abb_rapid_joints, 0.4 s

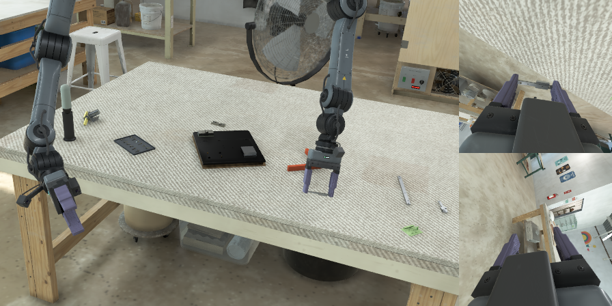R joints -1 16 -5 57 -21 26 -75, 534 -270 958, 91 36 -20, 26 -12 96, 72. L joints 13 61 -77 76 -5 -4 -102, 305 432 852, 34 -18 -92, 18 98 -13, 69. Torso joints 713. Base. Camera 1597 -148 1663, -87 20 -45, 19 98 6
T_ROB_R: MoveAbsJ [-0.6,15.7,-5.0,57.2,-20.6,26.1,-74.6], vmax, fine, tool0;
T_ROB_R: g_MoveTo 72.0;
T_ROB_L: MoveAbsJ [12.6,61.0,-77.1,75.8,-4.9,-4.1,-102.4], vmax, fine, tool0;
T_ROB_L: g_MoveTo 69.2;
Set_torso [713.2];
Set_base [0.0,0.0,0.0];

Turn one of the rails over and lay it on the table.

T_ROB_R: MoveAbsJ [5.6,24.4,-21.6,55.4,-30.2,38.5,-83.9], vmax, fine, tool0;
T_ROB_R: g_MoveTo 64.0;
T_ROB_L: MoveAbsJ [8.1,59.6,-78.4,80.5,16.1,7.5,-118.4], vmax, fine, tool0;
T_ROB_L: g_MoveTo 59.2;
Set_base [-0.1,0.1,0.0];
